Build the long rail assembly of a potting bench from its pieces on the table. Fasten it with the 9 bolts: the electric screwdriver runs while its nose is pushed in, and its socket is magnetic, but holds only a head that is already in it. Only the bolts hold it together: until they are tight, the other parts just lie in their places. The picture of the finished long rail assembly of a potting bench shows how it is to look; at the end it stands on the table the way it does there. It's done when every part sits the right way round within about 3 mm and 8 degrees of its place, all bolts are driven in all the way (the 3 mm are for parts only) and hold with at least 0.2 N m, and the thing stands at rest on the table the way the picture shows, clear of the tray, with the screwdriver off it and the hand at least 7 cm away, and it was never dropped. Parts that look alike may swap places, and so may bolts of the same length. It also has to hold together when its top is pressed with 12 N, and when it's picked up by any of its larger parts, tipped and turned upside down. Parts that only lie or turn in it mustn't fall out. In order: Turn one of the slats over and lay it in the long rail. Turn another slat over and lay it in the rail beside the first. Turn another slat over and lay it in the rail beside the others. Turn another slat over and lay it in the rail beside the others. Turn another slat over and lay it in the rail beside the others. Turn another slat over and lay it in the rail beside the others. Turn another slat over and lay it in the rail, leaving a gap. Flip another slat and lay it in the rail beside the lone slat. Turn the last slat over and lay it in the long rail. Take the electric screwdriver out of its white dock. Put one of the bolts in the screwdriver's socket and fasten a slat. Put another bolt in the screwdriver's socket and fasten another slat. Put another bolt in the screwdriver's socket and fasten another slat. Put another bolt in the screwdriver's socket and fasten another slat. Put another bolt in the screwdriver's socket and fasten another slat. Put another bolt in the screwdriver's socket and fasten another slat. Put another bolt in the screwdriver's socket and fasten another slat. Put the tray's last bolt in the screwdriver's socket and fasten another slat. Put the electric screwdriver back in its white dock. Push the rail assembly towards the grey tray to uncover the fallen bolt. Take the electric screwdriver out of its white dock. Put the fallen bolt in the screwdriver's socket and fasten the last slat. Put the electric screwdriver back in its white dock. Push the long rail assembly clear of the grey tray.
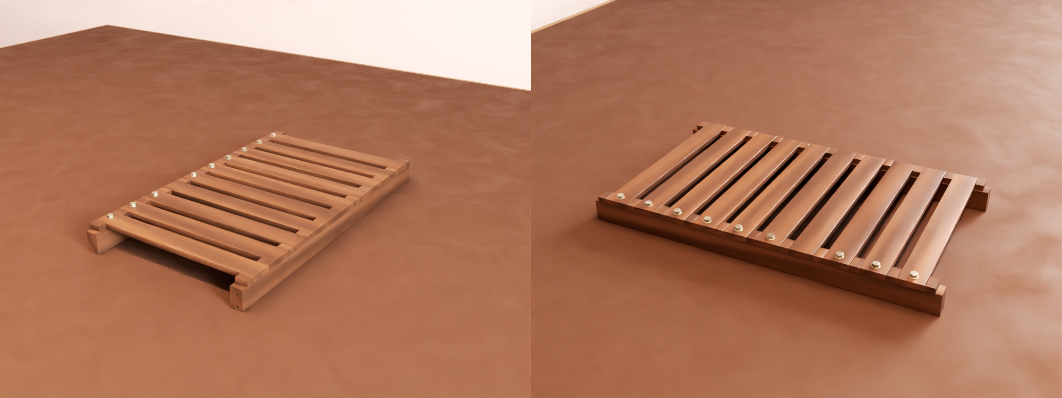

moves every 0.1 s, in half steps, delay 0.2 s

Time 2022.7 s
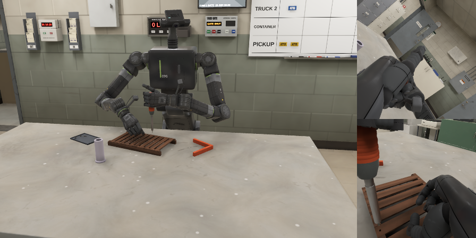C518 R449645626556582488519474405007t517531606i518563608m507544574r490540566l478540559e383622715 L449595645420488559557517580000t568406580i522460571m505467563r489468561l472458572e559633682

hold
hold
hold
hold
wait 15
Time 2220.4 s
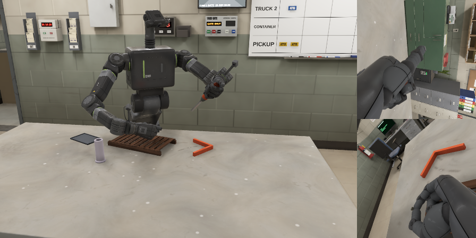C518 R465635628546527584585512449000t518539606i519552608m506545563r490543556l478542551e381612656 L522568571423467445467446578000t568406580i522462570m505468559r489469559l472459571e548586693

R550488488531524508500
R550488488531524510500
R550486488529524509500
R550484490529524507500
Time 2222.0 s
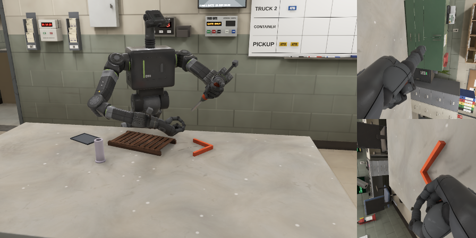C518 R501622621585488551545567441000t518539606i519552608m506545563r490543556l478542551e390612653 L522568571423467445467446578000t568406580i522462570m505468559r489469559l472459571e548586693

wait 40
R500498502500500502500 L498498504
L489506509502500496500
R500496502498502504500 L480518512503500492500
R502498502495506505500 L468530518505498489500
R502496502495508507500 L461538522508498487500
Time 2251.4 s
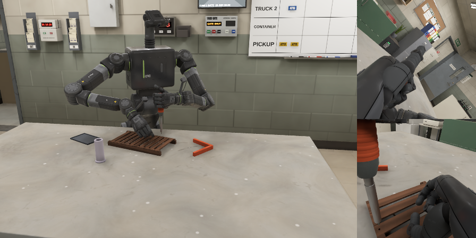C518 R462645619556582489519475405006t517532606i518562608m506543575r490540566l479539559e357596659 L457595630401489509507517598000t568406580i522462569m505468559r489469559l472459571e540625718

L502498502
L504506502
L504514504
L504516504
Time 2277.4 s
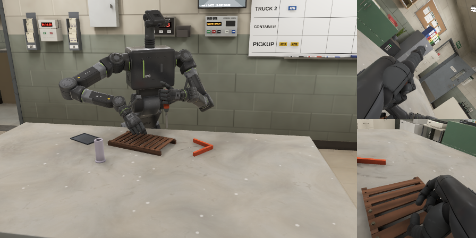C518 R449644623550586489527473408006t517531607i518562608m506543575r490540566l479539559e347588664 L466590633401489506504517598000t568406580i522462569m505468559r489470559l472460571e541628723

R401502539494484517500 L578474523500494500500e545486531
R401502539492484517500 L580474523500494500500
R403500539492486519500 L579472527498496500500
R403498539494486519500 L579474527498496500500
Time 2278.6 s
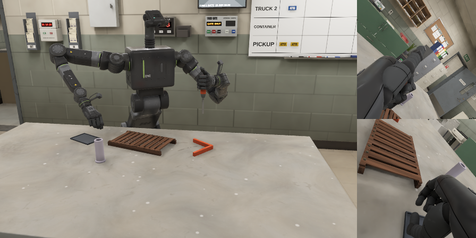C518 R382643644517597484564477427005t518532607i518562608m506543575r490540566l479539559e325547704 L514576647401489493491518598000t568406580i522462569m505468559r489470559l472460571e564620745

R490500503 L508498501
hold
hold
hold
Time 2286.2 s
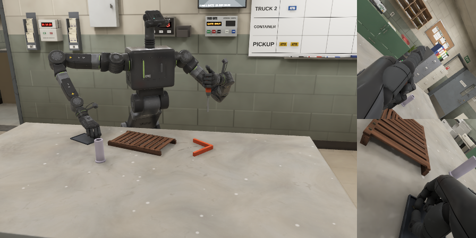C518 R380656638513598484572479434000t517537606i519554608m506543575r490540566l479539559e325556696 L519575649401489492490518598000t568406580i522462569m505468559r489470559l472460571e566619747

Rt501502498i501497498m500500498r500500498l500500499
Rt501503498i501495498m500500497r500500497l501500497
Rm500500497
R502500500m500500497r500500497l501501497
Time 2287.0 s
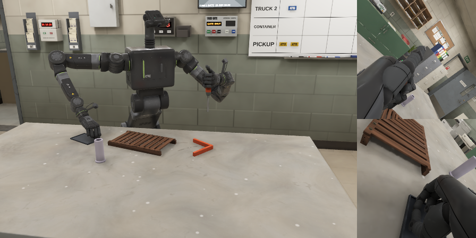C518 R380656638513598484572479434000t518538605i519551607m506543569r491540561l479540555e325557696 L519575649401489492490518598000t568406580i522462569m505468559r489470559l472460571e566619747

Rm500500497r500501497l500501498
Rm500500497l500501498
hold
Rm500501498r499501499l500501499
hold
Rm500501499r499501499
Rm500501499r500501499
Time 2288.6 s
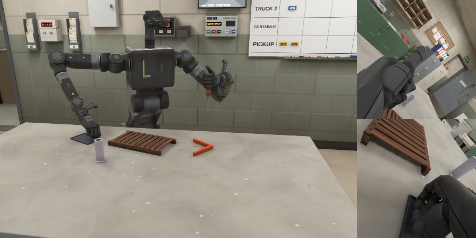C518 R380656638513598484572479434000t517538606i519551608m506545563r490543556l478542551e325556696 L519575649401489492490518598000t568406580i522462569m505468559r489470559l472460571e566619747

R496474502500498500500
R488472503500494500500
R469478506502484504500
R453490509505474507500
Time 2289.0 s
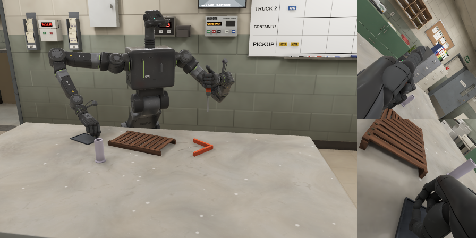C518 R379652638514598484573479435000t517539606i520551608m506545563r490543556l478542551e325553697 L519575649401489492490518598000t568406580i522462569m505468559r489470559l472460571e566619747

R442496513507468507500
R440500515505468507500
R444506514505472507500
R456514511505476507500
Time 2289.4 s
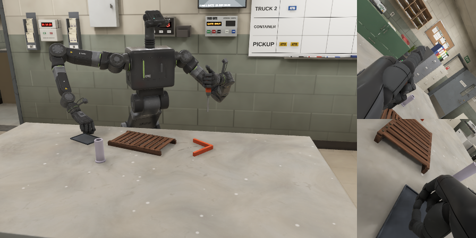C518 R367649640512599490586485452000t517539606i520551608m506545563r490543556l478542551e326546698 L519575649401489492490518598000t568406580i522462569m505468559r489470559l472460571e566619747

R475520507504484504500
R490522503
R498520500
R502514500
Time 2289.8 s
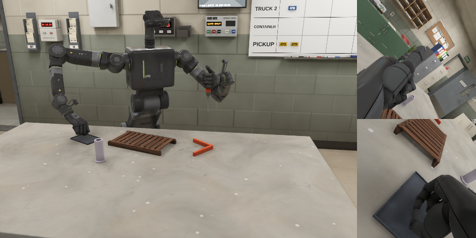C518 R360653640510599493592488462000t517539606i520551608m506545563r490543556l478542551e326547696 L519575649401489492490518598000t568406580i522462569m505468559r489470559l472460571e566619747

R502508500
hold
hold
hold
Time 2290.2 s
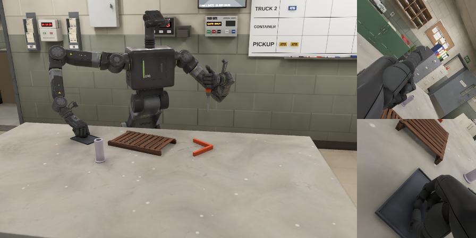C518 R360655640510599493592488462000t517539606i520551607m506545563r490543556l478542551e326550695 L519575649401489492490518598000t568406580i522462569m505468559r489470559l472460571e566619747

hold
Rt501503499
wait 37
Rt501502499i500497498
Rt500501500i500499500 L502498496
Rt500499500i500501500 L505498493502498500500
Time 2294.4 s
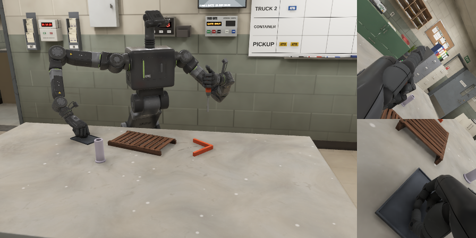C518 R360655640510599493592488462000t518539606i520551607m506545563r490543556l478542551e326550695 L519575649401489492490518598000t568406580i522462569m505468559r489470559l472460571e566619747

L505498489504498500500
R502498500t500497500i500503500 L506498485506498503500
R502488500t500497500i500503500 L507498479506496503500
R502478500498500502500t500494500i500507500m500499502r500499501l500499501 L509498473505496505500
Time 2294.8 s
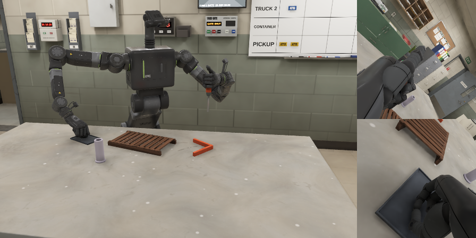C518 R360656640510599493592488462000t518538606i520552607m506545563r490543556l478542551e326550695 L520575647401489491489516598000t568406580i522462569m505468559r489470559l472460571e566618746

R502470496496504502500t500497500i499507500m500499506r500499502l500500503 L510498469507496505500
R507466489490512499500t500499501r500498506l500498505 L510498465509494505500
R512452479484520498500m500500506r500499504l500499503 L512496465509494505500
R517440476480524498500i499501500m500500506r500497504l501497504 L512496465509494507500
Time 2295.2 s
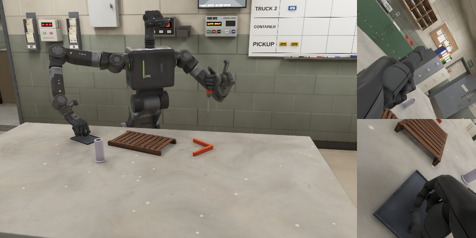C518 R360652640509599492591489461003t518533605i520558607m506544565r490542557l478541552e326547696 L521575642402485488486511598000t568406580i522462569m505468559r489470559l472460571e566617742

R517436474476528497500r500498503l501499503 L512496465511494507500
R517440474476530497500m500500503r500499503 L512498465511494505500
R515452472478530497500 L512498467509494505500
R515462472478530495500r500500502l500500501 L510496465509494505500
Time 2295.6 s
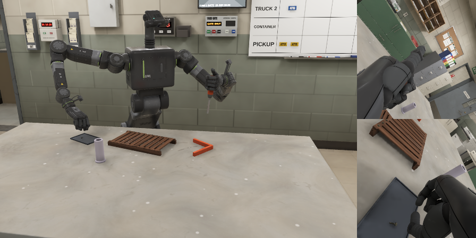C518 R363641635508597477584481449004t518534606i518561608m506544573r490539563l479539557e326542704 L523574634403481483482503598000t568406580i522462569m505468559r489470559l472460571e567615737

R517476472481530494500r500501502l500500501 L510496465511494505500
R517486472483532494500 L512494465511494507500
R518494470483532494500 L512494465509494507500
R518498470485534492500e491568509 L512494463509494505500
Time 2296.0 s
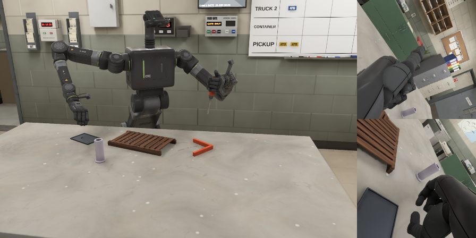C518 R367634630504592462570470435004t518534606i518561608m506544574r490539565l479539559e324546713 L525573626405478478478495598000t568406580i522462569m505468559r489470559l472460571e567612733

R518498470487534492500 L512494463509494505500
R517498472487534492500 L512494463511494507500
R520498470489534491500 L510496465511494507500
R520496470491534489500 L510496465509494507500
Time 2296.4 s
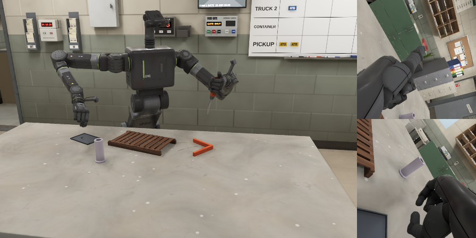C518 R370634625498588452551459424004t518534606i518561608m506544574r490540566l479539559e322559714 L527572618407475473475487596000t568406580i522462569m505468559r489470559l472460571e566610727

R520496468493534489500 L512494465509494505500
R520498468493536489500 L512496465511494505500
R520496468495536489500 L510494465511494507500
R518496468497536490500 L510496465511494507500e499478476
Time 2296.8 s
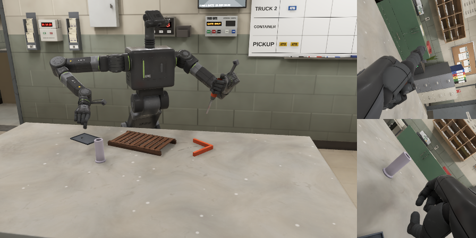C518 R375635619492585448527451417004t518534606i518561608m506544574r490540566l479539559e323567706 L529571610410472467472479594000t568406580i522462569m505468559r489470559l472460571e566607722

R518496468499536490500 L510494465509494505500
R518498468501536488500 L510494465509494505500
R516498468503534488500 L510494467511494507500
R518496468505534489500e537498428 L512494469511494507500
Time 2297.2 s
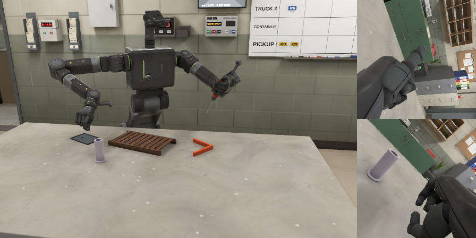C518 R380635612485585449501448414004t518534606i518561608m506544574r490540566l479539559e327567689 L531571602413470462470471591000t568406580i522462569m505468559r489470559l472460571e565602717

R518496468506534487500 L510492469509494505500e495476475
R518496468508534487500e539500442 L508496467511496505500
R514492465510534487500 L510490467509494507500
R512500469514532487500 L508496467511494507500
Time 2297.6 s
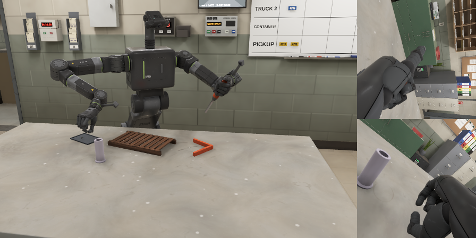C518 R385635606482588456475453416004t518534606i518561608m506544574r490540566l479539559e335566673 L533570594416469456469463587000t568406580i522462569m505468559r489470558l472460571e563599711

R514494463514530487500 L510498467511494507500
R516490464516530488500e542488453 L512492467509494505500
R516488464518530488500 L511494471509494505500
R518484466520530488500 L509494475509496505500
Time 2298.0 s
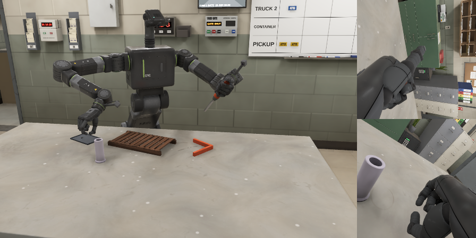C518 R389635599481593468451463421004t518534606i518561608m506544574r490540566l479539559e343566663 L535569586419467451468455583000t568406580i522462569m505468559r489470558l472460571e560593706

R516484468522528486500 L508492481507496505500
R514486467520526488500 L504494484
R511490473515520490500 L505496489504498502500
R510492481511514493500 L505494493504498502500
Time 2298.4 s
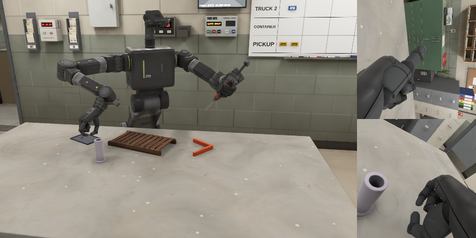C518 R395632591485598486432480429004t518534606i518561608m506544574r490540566l479539559e352563654 L537568580422467447467449580000t568406580i522462569m505468559r489470558l472460571e557589701

R505494493506508497500 L502494498
hold
L500498504502500500500
R500496502
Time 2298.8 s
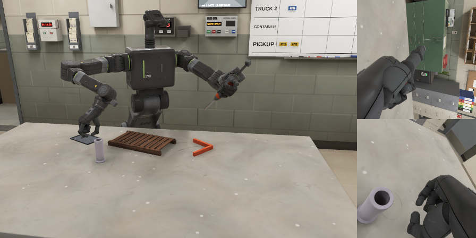C518 R397630587490599496424490436004t518534606i518561608m506544574r490540566l479539559e358563650 L538568578423467445467447578000t568406580i522462569m505468559r489470558l472460571e556587699

hold
L502496502
hold
B500503496
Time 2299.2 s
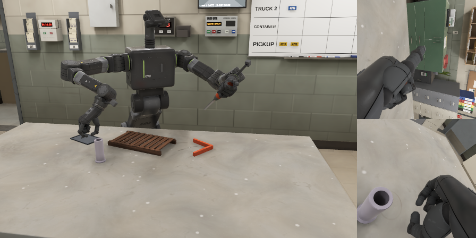C518 R397630587490599496424490436004t518534606i518561608m506544574r490540566l479539559e358563650 L538568578423467445467446578000t568406580i522462569m505468559r489470558l472460571e556587699

B500511486
B501521472
B502531458
B503540446
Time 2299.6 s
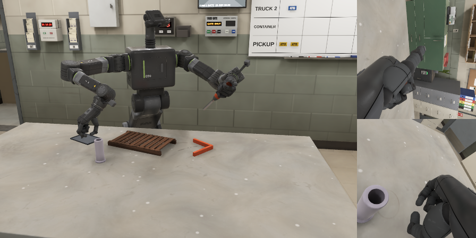C518 R395630589490599497422490438004t518534606i518561608m506544574r490540566l479539559e358563652 L535568576421467447469447579000t568406580i522462569m505468559r489470558l472460571e557587698

B503548437
B504553430
B504555426
B505554426
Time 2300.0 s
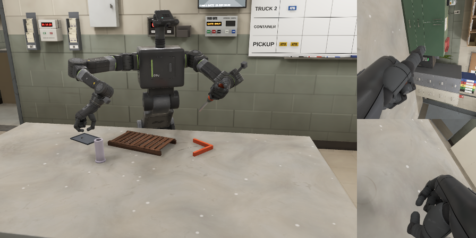C518 R387630606489599498413490452004t518534606i518561608m506544574r490540566l479539559e361563672 L524568570414467461483447583000t568406580i522462569m505468559r489470558l472460571e564587687

B505554427
B504550432
B503544441
B502537450
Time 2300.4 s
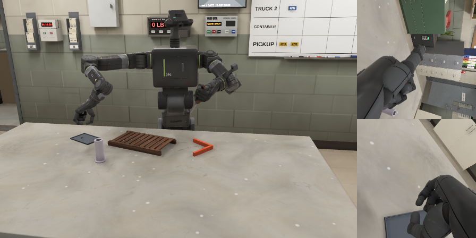C518 R381630630489599501404490472004t518534606i518561608m506544574r490540566l479539559e369563700 L506568565408467481502447585000t568406580i522462569m505468559r489470558l472460571e570587670

B501528463
B501517477
B501507490
hold
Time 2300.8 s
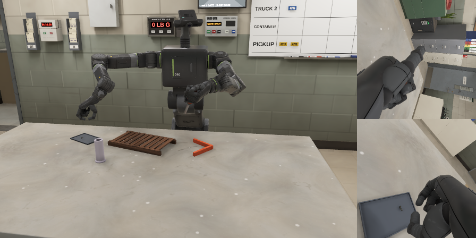C518 R380630645489599502402489486004t518534606i518561608m506544574r490540566l479539559e379563719 L495568564406467494513447583000t568406580i522462569m505468559r489469558l472460571e573587658

hold
hold
hold
hold
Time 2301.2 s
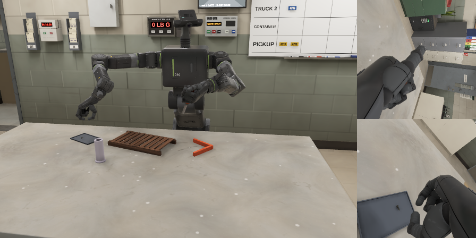C518 R379630646489599502401490487004t518534606i518561608m506544574r490540566l479539559e380563720 L493568564406467495514446583000t568406580i522462569m505468559r489469558l472460571e573587656

hold
hold
hold
hold
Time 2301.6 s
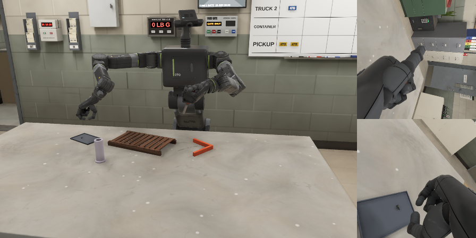C518 R380630646489599502401490487004t518534606i518561608m506544574r490540566l479539559e380563720 L494568563406467494514446583000t568406580i522462569m505468559r489469558l472460571e573587656

hold
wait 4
Re503488494
hold
hold
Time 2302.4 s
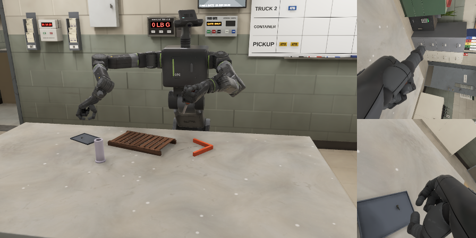C518 R379630646489599502401490487004t518534606i518561608m506544574r490540566l479539559e380563720 L494568564406467494514447583000t568406580i522462569m505468559r489469558l472460571e573587656

hold
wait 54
R502500502
R496514502500502500500
R488534499500504500500
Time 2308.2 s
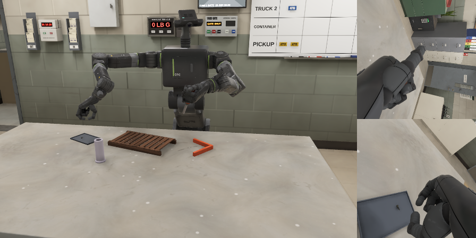C518 R379630646489599502401490487004t518534606i518561608m506544574r490540566l479539559e380561720 L494568564406467494514447583000t568406580i522462569m505468559r489469558l472460571e573587656

R480558496500508500500i500499500
R474574495500510502500
R470580497498510502500e515530472
R472576499498508502500
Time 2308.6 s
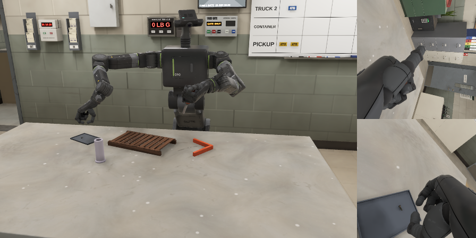C518 R377637645490599503401490489004t518534606i518561608m506544574r490540566l479539559e381564718 L494568564406467494514447583000t568406580i522462569m505468559r489469558l472460571e573587656

R482556502498506500500
R496532502
R502512502
hold
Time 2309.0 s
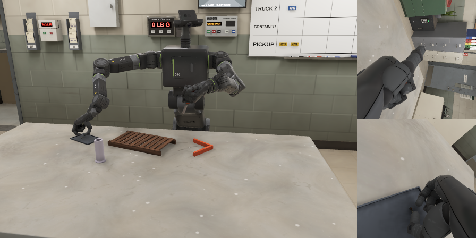C518 R371653644489599503401489496003t518534606i518560608m506544574r490540566l479539559e384571714 L494568563406467494514446583000t568406580i522462569m505468559r489469558l472460571e573587656

hold
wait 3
R502498500
hold
R502500502
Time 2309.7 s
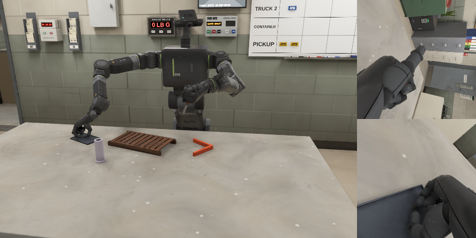C518 R371655644489599503401489496003t518534606i518560608m506544574r490540566l479539559e384572713 L494568564406467494514446583000t568406580i522462569m505468559r489469558l472460571e573587656

R502500502
hold
Rt500504500i500496500
R502500502i500495500
hold
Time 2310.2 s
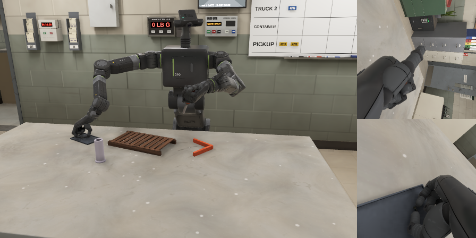C518 R371655644489599502401489496003t518534606i518560608m506544574r490540566l479539559e384572713 L494568564406467494514447583000t568406580i522462569m505468559r489469558l472460571e573587657

R502498502i501495500
Rt500501500i501495500
Rt500502500
R502500502t500503500
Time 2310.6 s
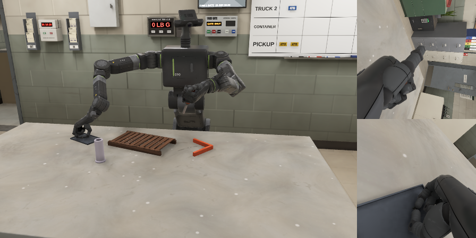C518 R371656644489599502401489496000t518538606i519555608m506544574r490540566l479539559e384572713 L494568564406467494514447583000t568406580i522462569m505468559r489469558l472460571e573587656

Rt500499500
Rt500502498i500497498m500500499r500500498l500500499
Rt500503498i500496498m500500497r500500497l501500497
R502498502r500500497
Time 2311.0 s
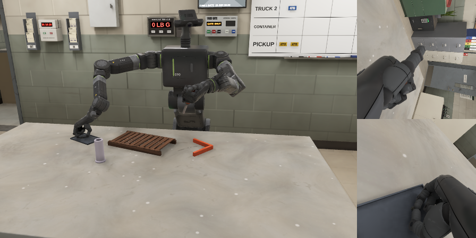C518 R371655644489599502401489496000t518539606i519552608m506544574r490540566l479539559e384572713 L494568564406467494514447583000t568406580i522462569m505468559r489469558l472460571e573587656

Ri501496498m500500497r500500497l501501497
Ri501497498m500500497r500500497l500500498
Rm500500497r500500497l500500498e498580530
Rm500500497r500500497l500500498
